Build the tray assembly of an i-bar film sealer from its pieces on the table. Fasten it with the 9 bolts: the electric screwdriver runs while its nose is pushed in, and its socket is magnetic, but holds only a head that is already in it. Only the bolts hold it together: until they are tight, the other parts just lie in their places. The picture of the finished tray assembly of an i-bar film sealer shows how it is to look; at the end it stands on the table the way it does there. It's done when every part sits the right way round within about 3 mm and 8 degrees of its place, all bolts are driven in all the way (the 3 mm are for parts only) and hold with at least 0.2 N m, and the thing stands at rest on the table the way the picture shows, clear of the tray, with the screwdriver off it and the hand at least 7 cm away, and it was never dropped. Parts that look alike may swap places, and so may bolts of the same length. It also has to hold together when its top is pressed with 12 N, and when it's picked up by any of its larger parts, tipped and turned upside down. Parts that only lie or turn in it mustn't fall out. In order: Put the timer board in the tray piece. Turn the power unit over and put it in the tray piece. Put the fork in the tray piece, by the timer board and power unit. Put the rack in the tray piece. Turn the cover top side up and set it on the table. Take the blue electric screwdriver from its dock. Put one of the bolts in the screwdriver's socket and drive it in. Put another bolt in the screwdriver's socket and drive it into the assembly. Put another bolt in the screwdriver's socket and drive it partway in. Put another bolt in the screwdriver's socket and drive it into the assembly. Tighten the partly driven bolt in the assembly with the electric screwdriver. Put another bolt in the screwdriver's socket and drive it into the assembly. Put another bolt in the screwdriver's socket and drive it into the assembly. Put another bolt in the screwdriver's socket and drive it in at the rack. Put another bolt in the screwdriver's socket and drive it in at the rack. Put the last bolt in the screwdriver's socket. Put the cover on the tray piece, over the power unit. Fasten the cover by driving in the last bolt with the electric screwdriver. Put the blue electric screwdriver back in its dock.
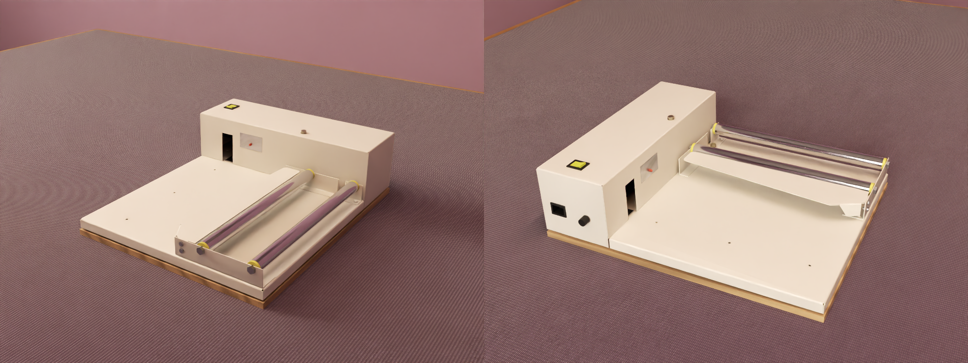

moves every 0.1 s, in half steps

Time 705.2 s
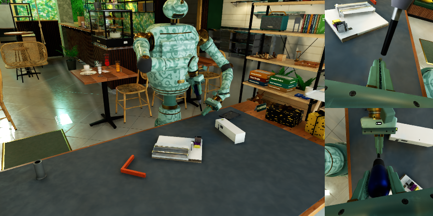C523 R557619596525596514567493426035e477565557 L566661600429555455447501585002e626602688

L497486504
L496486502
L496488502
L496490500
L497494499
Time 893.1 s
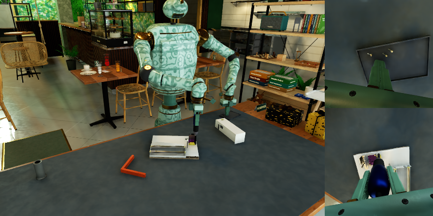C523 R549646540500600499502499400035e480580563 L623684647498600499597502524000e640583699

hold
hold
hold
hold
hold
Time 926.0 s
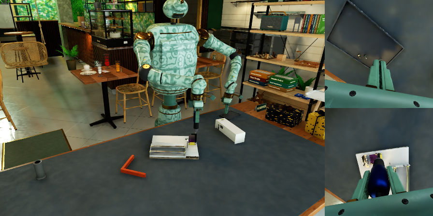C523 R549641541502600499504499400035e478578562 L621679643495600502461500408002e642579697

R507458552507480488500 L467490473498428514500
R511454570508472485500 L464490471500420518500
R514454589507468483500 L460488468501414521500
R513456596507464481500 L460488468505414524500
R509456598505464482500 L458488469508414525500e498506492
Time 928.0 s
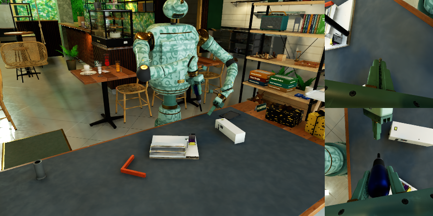C523 R557620595525596514567493426035e475580562 L578666610438570463513555583003e634593689

L458484469544442550500e489510477
L460486468546444549500
L465488473542452546500
L472488478536460538500
L481490484526472527500
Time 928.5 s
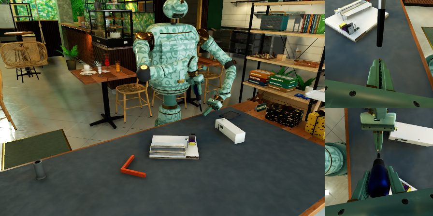C523 R557620595525596514567493426035e475579562 L568662601430557457455512588003e631596684

L489494492515484517500
L494498496506492508500
hold
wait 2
L501500502500500500500
hold
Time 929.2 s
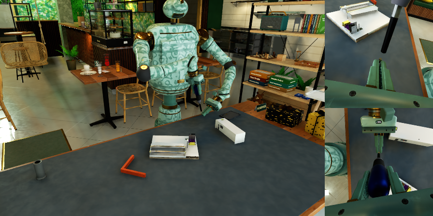C523 R557620595526596514567493426035e475579562 L567661600429555455447502585003e630596683

hold
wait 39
L498498501500500500497
L497496499
L497492499
L496488500
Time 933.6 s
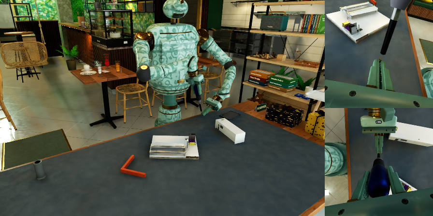C523 R557620595526596514567493426035e475579562 L566660600429555455447502585002e631596683

L496488500
L496488500
L496486500
L496488500
L497490499
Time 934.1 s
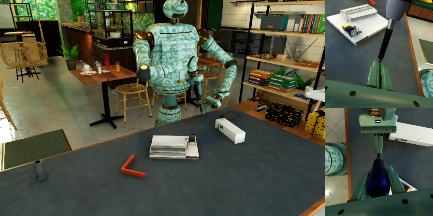C523 R557619595526596514567493426035e475579562 L565658600429555455447502585002e632594683

L497494499
L497494499
hold
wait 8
L500498500
hold
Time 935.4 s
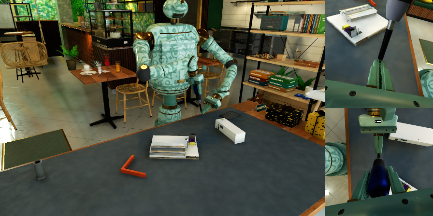C523 R556619595526596514567493426035e475579562 L565657600429555455447502585002e632594682

L501496502
hold
R499500503503506501500 L499496503
R499502503506520504500 L496498502
R501502502509532505500
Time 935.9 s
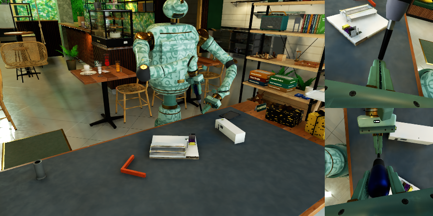C523 R557619595526596514563495422035e475579562 L565657600429555455447502585002e632594682

R501500502509536505500e501504502 L496498497
R501500502509538505500 L498498496
R503500501512542506500 L500498496
R503500501512546507500 L502496499
R500498504514550507500 L501496502
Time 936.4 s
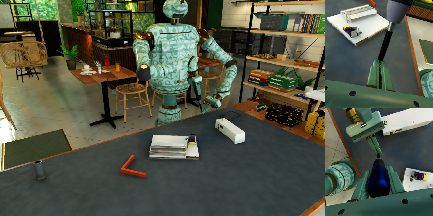C523 R557619595525596513530506405035e475578561 L565657599429555455447502585001e632594682

R498498505514554507500 L502498504
R499498503515558508500 L498498505
R499498503518562509500 L497500504
R501498502518562509500 L496500502
R501498502516562510500e504498498 L497500499
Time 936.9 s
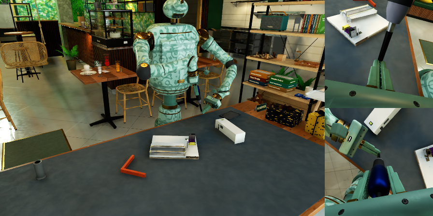C523 R558619595525596514481519404035e475576560 L565657600429555455447502585001e632594682

R501498502516562510500 L499500498
R501498502515562508500 L501500497
R501496502515558508500
R501496502512538506500 L500498500
R501498502502502499500 L501496502
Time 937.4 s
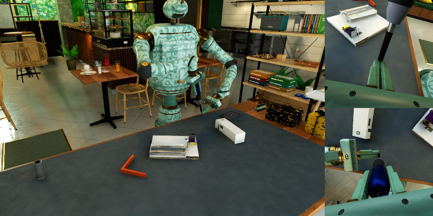C523 R558620594524596513431526433035e476575560 L565657599429555455448502585002e632594682

R498498501497480495500
R498498501 L499498503
hold
R501498502500498500500
hold
